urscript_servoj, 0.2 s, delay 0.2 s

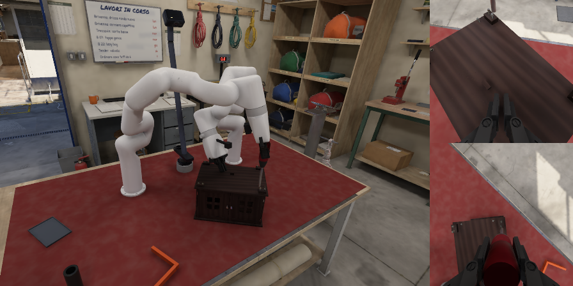R joints 26 18 13 76 -2 68 -6, 567 57 372, 23 22 -95, 70 -71 0, 36. L joints 39 -10 19 138 -44 46 97, 374 5 211, 58 10 -81, 18 -98 0, 7. Camera 1111 -556 762, -74 52 -42, 55 83 5
servoj([0.4619, 0.3229, 0.2233, 1.3281, -0.0348, 1.1790, -0.1046]) # right
rq_move(151) # right
servoj([0.6755, -0.1762, 0.3322, 2.4002, -0.7621, 0.8092, 1.7003]) # left
rq_move(234) # left

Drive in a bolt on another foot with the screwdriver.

servoj([0.4657, 0.3304, 0.2238, 1.3192, -0.0376, 1.1799, -0.1005]) # right
rq_move(179) # right
servoj([0.6759, -0.1756, 0.3316, 2.4028, -0.7635, 0.8069, 1.7007]) # left
rq_move(230) # left
